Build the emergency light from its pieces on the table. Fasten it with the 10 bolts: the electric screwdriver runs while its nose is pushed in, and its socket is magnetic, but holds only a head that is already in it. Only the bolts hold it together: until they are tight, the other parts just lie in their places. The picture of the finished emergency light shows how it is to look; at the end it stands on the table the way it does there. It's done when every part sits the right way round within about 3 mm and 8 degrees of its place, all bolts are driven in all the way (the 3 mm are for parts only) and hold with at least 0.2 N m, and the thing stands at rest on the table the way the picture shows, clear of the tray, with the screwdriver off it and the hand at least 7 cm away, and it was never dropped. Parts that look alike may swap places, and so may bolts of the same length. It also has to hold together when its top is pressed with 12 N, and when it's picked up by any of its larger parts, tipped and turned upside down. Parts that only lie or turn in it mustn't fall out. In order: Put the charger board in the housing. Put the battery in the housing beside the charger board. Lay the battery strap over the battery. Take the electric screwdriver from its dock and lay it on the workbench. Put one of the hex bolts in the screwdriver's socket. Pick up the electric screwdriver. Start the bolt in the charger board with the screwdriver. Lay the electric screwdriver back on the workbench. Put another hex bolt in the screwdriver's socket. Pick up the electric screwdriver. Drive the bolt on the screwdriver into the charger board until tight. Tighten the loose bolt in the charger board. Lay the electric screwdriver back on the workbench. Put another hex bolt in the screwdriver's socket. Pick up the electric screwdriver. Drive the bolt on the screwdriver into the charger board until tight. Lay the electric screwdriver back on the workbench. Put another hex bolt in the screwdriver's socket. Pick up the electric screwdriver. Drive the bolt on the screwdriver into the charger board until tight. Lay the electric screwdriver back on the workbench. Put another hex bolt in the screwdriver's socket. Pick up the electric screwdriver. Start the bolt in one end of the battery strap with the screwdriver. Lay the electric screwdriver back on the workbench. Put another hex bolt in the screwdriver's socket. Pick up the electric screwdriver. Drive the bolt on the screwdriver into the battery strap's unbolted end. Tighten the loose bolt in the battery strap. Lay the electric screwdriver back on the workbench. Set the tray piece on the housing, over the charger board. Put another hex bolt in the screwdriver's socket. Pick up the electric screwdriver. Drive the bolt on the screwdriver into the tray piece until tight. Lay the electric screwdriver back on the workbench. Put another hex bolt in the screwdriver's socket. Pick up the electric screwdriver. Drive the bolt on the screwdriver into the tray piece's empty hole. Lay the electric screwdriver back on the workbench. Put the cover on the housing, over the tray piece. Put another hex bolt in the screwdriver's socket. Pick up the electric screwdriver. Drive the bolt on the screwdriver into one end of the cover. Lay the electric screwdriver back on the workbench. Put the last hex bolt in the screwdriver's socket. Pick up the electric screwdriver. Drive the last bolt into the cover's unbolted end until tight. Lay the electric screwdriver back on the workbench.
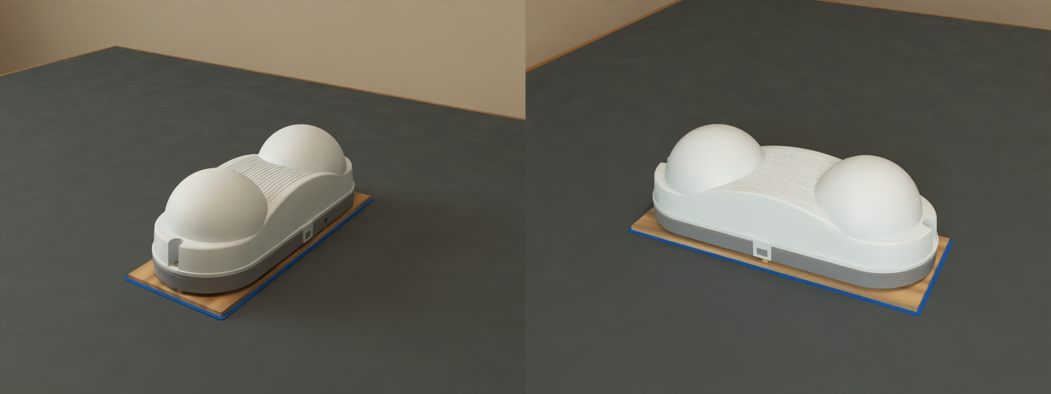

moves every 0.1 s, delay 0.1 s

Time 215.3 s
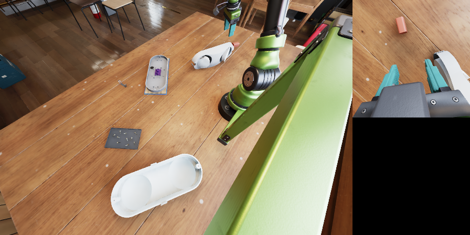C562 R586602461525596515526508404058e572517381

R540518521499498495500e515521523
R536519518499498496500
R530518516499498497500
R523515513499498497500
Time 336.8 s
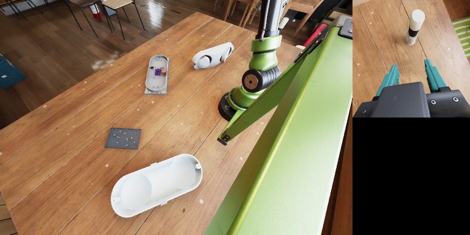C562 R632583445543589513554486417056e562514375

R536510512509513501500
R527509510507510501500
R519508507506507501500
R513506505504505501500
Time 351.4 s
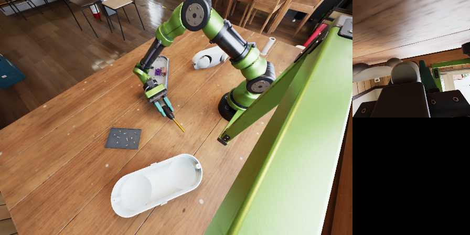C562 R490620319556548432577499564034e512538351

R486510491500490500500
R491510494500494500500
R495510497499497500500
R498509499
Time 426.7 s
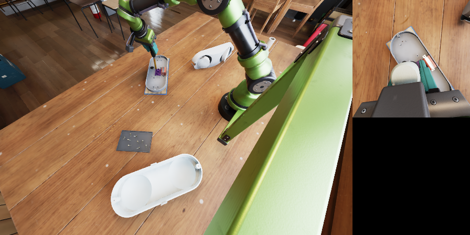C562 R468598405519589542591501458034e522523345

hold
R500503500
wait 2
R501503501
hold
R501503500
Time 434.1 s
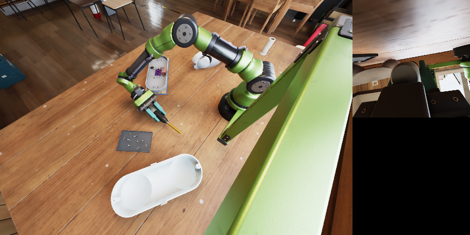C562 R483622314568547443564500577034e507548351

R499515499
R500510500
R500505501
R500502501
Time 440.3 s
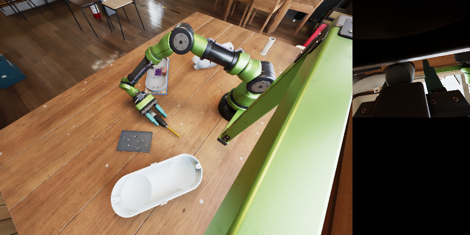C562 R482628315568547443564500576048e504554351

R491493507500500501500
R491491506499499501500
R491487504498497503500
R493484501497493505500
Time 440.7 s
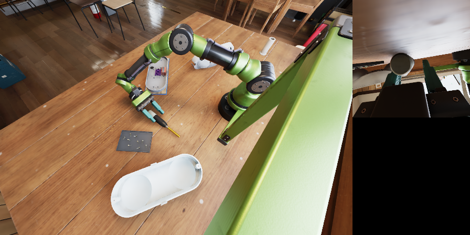C562 R478625318568547443564501577048e504555352

R495481496495488509500
R497481492492484513461
R497484490490480517500
R498489488489478518500
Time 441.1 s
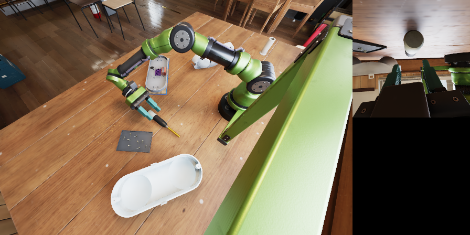C562 R476617317570553451549515586048e505551350

R498493486489477519500
R496495486489476520500
R496496486488476519500
R496496487488477519500
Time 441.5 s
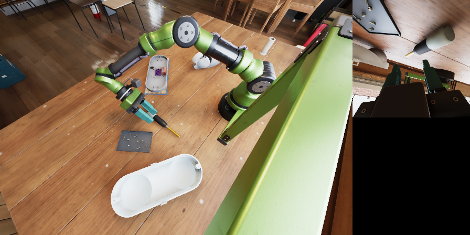C562 R475613311567566466508539592046e506546346

R495497486489477520500
R494498485489477520500
R494499485488476519500
R494499485488476519500
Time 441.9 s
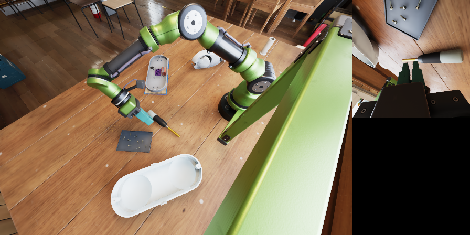C562 R472612304555580475463550578009e509540343

R494500485489477520500
R494500485489477520500
R494500484488477519500
R495501483488477519500
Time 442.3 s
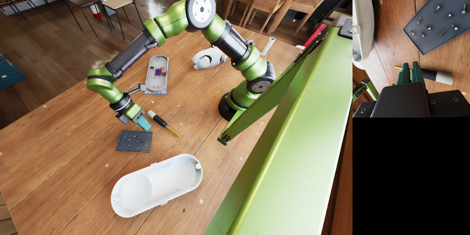C562 R470612298538590478424544548009e513534344

R495503483488477520500e506496512
R494505482489477519500
R494508483490479518500
R495510485490481516500
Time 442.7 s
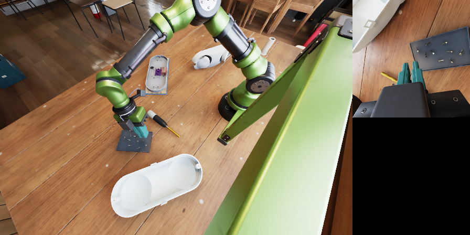C562 R467614290520594472403523510009e515532349

R497512489492485512500
R498513492495490509500
R499511495497494506500
R500508498498496503500
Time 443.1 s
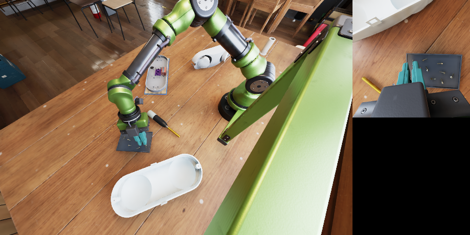C562 R466619285509593464401503485009e515534352

R500504499
hold
hold
hold
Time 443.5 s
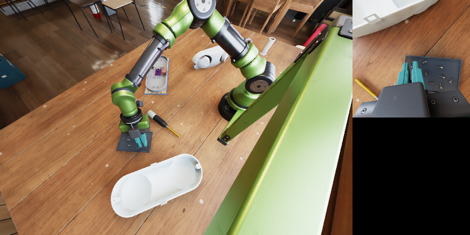C562 R466621284507592463402500481009e514536353

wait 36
R500501500
R501505499
R501509497500501500500
R502514495
R502517494500501500500
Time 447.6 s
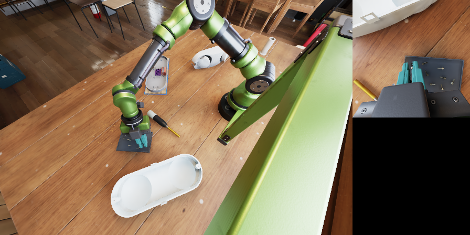C562 R466623283507592463402500482009e513536353

R502516494
R501513495
R500508496
R500504498
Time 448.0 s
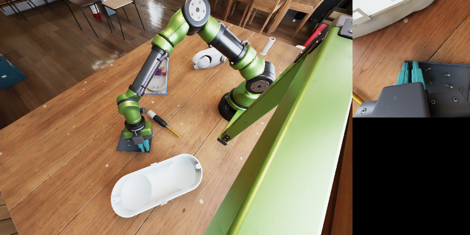C562 R467630281507592463401500483009e511539351

R500503499
R500503499500500500503
R500503499500500500503
R500503499500500500503
R500503499500500500503
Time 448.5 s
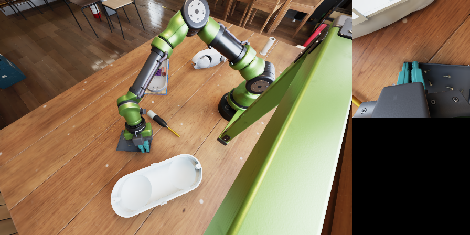C562 R466630280507593463401500483009e511540350

R501503500500500500497
hold
hold
hold
R501503500500500500497
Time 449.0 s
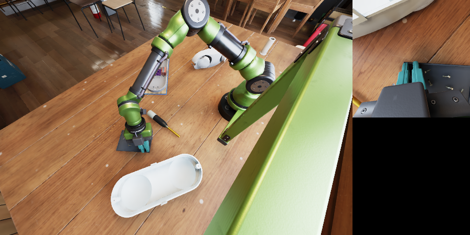C562 R466630280506593463401500484007e511539350

hold
hold
hold
R501503500500499499497
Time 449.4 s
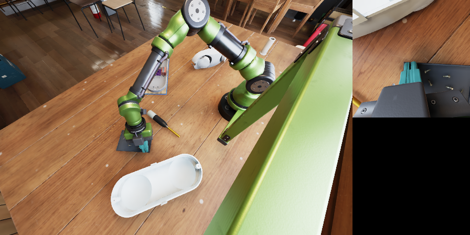C562 R466630280506593463401500484002e511539350

hold
R501503500500500500500
R501503500500500500504
hold
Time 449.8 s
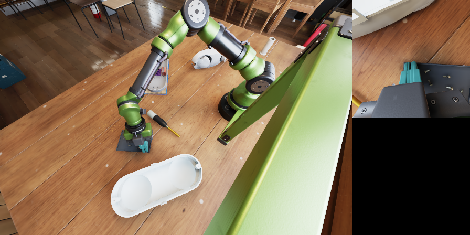C562 R466630280506593463401500483002e511539350

hold
hold
hold
hold
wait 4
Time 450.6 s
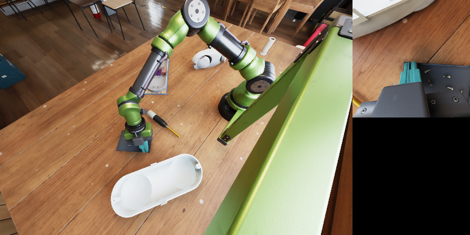C562 R466630280506593463401500483002e511539350

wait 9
R500502500500500500490
R500499500
R501495500
R502490500500499500500
R505487501501497500500
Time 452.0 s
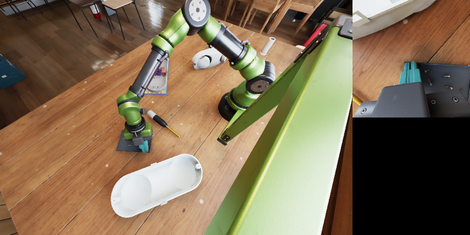C562 R467629280506593463401500483002e511539350

R512487503502494501500
R521488505503491502500
R532490506505486503500
R541493507507482504500
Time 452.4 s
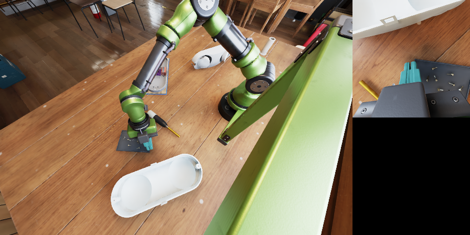C562 R474623282508594467404498472002e515533351

R546498509508479504500
R548503511509478504500
R546507511509478504500
R542509509508480504500e512487494
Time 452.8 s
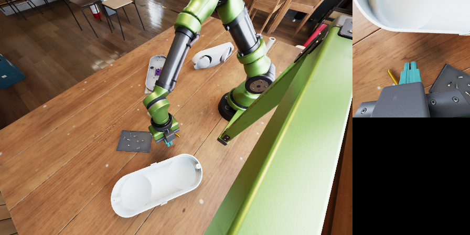C562 R494623286509598482418497443002e524523350

R535510508506484503500
R527509506504488502500
R518507504503492501500
R510505503502495501500
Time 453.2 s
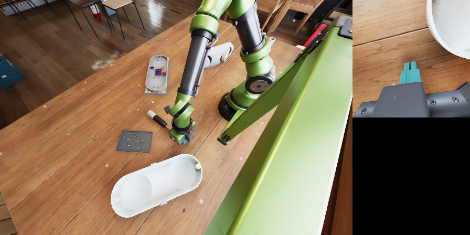C562 R509627289508599492433499426002e528519347

R504503501
hold
hold
hold
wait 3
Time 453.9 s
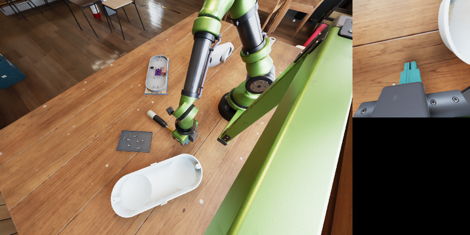C562 R510628290507600494435500424002e528518346

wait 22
R498500501
R496501502
R495502502
R495502502500500499500
R496501502499500498500
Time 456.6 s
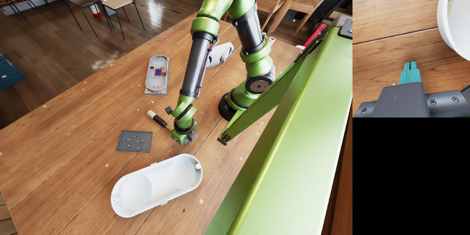C562 R509629290507600494435500424002e528519346

R497500502498500498500
R498500502496500496500
R498500502495500494500
R498500501494500493500
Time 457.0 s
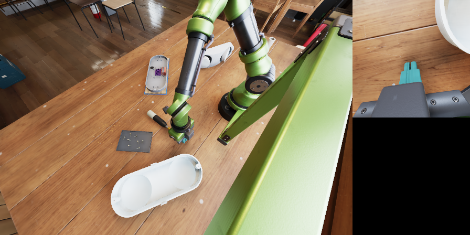C562 R507629291512599490435500424002e526521350

R499500501494500493500
R497500500496500495500
R496500499498500497500
R495500498499500498500
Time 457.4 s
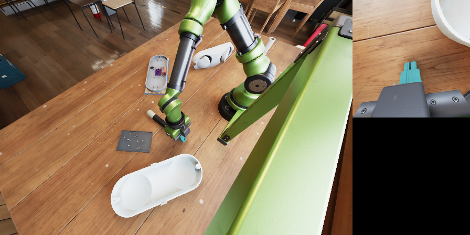C562 R507629291521596482435500424002e523526356

R496501497499500499500
R496501498499500499500
R496500499
R498500501
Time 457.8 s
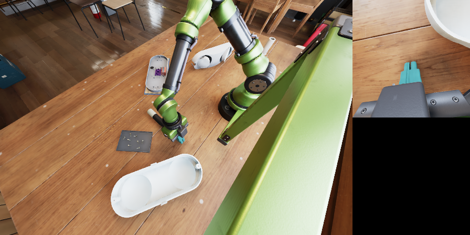C562 R505629290524595480436500424002e521528357

R500500503499500500500
R501501505
R502501506
R502501506500500499500
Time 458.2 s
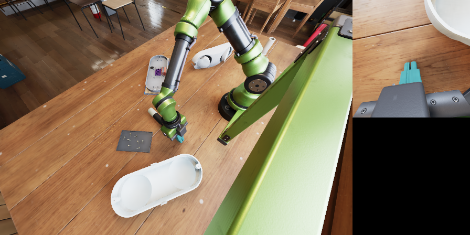C562 R505629291524595479436500424002e521529358

R502500505
R502500504499500499500
R501500504499500498500
R499499503498500497500
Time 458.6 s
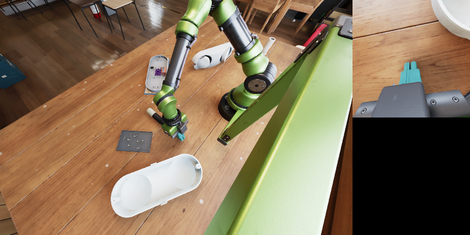C562 R506629293526594478436500423002e522529360

R498498502497500497500
R499498501496500496500
R499498501495500494500
R498498501495500494500
